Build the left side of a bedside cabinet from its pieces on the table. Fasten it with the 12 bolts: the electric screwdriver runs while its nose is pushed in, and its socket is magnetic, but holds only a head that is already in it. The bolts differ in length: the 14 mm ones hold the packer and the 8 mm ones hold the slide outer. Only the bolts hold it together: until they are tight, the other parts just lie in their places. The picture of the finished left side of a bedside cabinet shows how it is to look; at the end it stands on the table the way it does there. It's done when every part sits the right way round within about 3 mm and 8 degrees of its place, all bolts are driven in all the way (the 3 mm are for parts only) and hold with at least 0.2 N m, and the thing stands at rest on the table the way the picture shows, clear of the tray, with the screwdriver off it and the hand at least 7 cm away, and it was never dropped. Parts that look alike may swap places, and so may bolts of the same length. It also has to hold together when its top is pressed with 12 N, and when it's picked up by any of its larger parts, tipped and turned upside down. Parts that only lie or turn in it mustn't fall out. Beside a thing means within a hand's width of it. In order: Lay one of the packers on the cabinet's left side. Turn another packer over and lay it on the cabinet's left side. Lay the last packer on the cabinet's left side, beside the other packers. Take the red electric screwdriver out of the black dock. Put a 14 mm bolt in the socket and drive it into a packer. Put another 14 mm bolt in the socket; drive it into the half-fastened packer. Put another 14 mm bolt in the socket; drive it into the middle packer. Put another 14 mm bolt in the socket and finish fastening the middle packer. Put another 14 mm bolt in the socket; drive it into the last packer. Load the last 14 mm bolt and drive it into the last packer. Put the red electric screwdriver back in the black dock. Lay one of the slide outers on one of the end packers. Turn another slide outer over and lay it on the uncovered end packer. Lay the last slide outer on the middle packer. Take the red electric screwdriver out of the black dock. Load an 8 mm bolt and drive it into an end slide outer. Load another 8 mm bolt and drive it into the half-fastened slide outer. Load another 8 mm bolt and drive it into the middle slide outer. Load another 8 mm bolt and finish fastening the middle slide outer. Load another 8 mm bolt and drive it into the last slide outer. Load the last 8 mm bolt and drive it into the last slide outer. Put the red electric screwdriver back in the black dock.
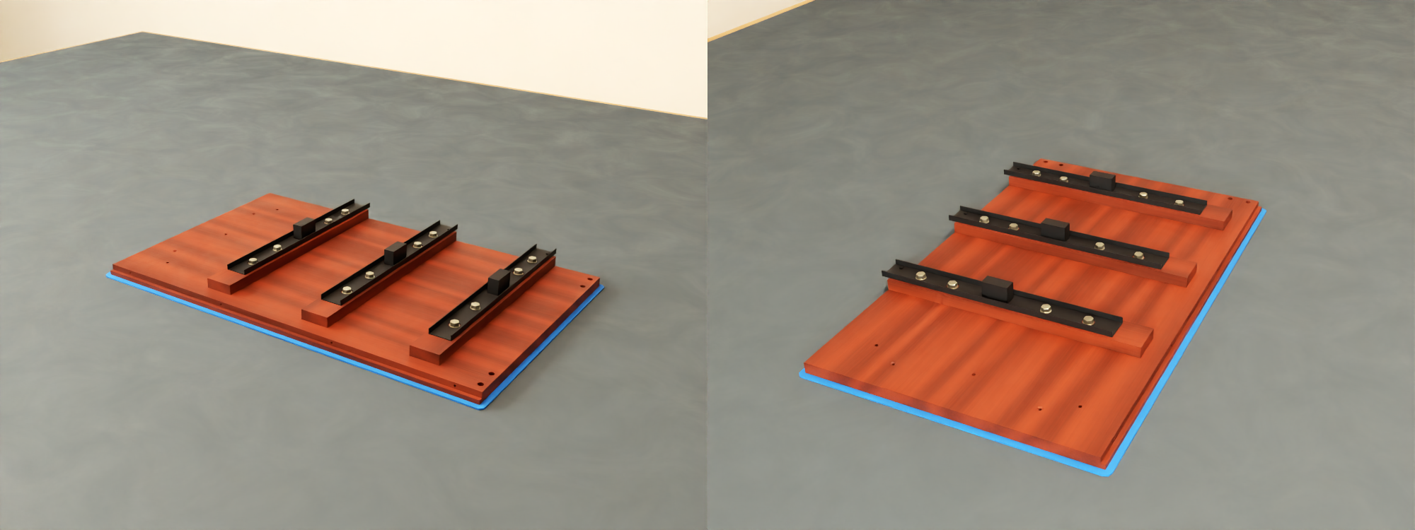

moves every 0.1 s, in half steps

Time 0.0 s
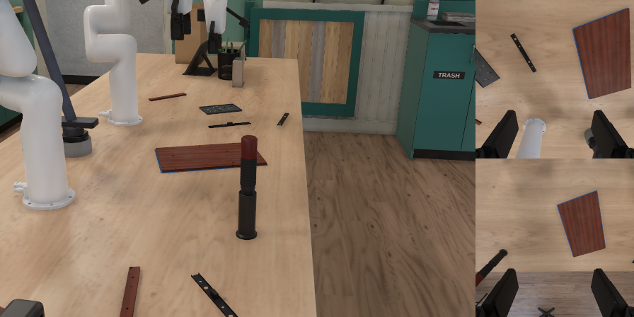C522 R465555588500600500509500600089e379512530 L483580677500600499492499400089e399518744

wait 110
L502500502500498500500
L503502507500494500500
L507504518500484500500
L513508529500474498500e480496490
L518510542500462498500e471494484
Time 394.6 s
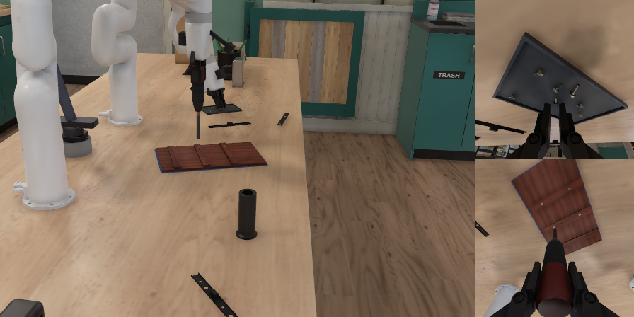C522 R472591633499600501478501402034e398512558 L485646753534591477549504587011e421513714

L502508500
L500504502
hold
hold
hold
hold
L500502500
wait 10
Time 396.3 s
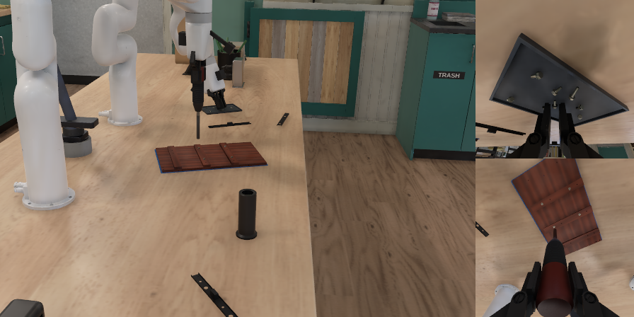C522 R472591633499600501478501402034e398512558 L486646753535591477549504587011e423514713

L502504498500500500496
hold
hold
hold
hold
hold
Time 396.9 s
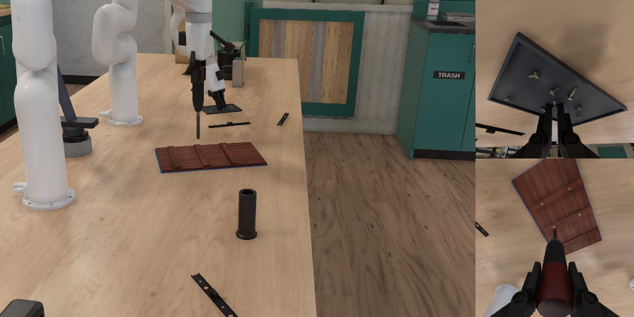C522 R472591633499600501478501402034e398512558 L486646753535591477548503588006e423514713

L499504496498500500497
hold
hold
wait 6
L499502496
L499500496
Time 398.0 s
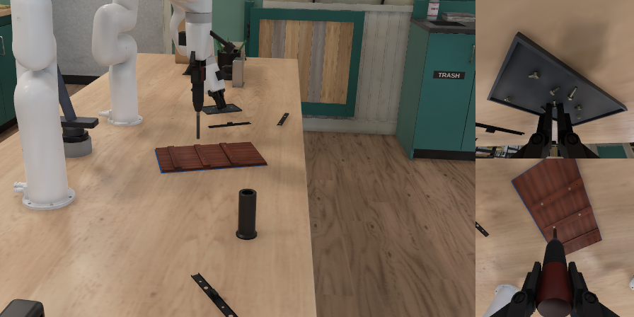C522 R472591633499600501478501402034e398512558 L486646753535591477548504588006e423514713

L499496496
L495490497
L490484498
L481486492
L474490487
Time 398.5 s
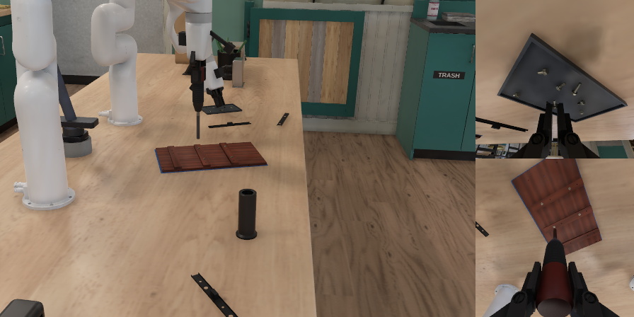C522 R472591633499600501478501402034e398512558 L484644752535591477548504587006e416512716

L472498486
L478504487
L485510491
L493512496
L498510500
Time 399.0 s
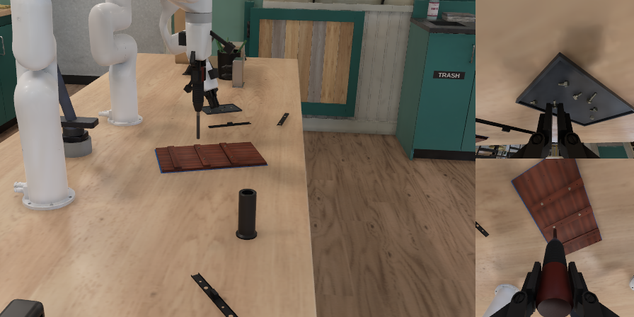C522 R472591633499600501478501402034e398512558 L479645750535591476548504587006e411511718

L500506500
L500504500
hold
hold
hold
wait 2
